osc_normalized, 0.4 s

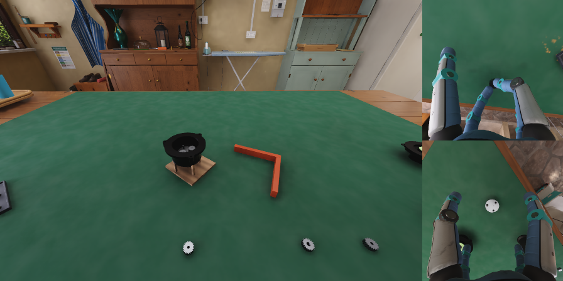R 268 -645 111, 0 0 -100, -2 100 0, 126, tips 0 -73 123, 72 0 123, 0 72 123, -72 0 123. L 316 642 36, 0 0 -100, 79 -61 0, 5, tips 0 11 122, 81 0 120, 0 -8 121, -75 0 122. Base. Head -3 35. Camera 164 -5 295, 82 -5 -57, -6 -100 0

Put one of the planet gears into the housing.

[0.000, 0.000, 0.000, 0.000, 0.000, 0.000, -1.00, 0.000, 0.000, 0.000, 0.000, 0.000, 0.000, 0.000, 0.000, 0.000, 0.000, 0.000, 0.000, 0.080, -0.309, 0.091, 0.001, 0.001, 0.013, 0.99, 0.000, 0.000, 0.000, 0.000, 0.000, 0.000, 0.000, 0.000, 0.000, 0.000, 0.000, 0.000, 0.000, 0.000, 0.000, 0.000, 0.000]
